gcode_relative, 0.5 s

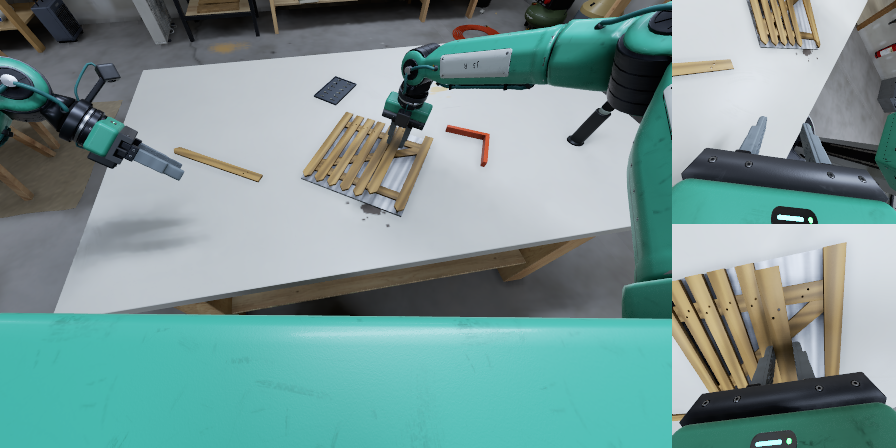R 716 -164 68, -1 9 -100, -41 -91 -7, 26. L 472 313 210, 1 -66 -75, -72 -52 46, 50. Base. Camera 124 3 587, 52 0 -86, 1 -100 0

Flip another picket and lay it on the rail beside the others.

T1 G91 G1 X7.0 Y-6.6 Z-18.9 A-3.8 B0.0 C-0.8 S23.9
T2 G91 G1 X-10.0 Y60.3 Z-6.3 A31.7 B-1.2 C-10.8 S49.9
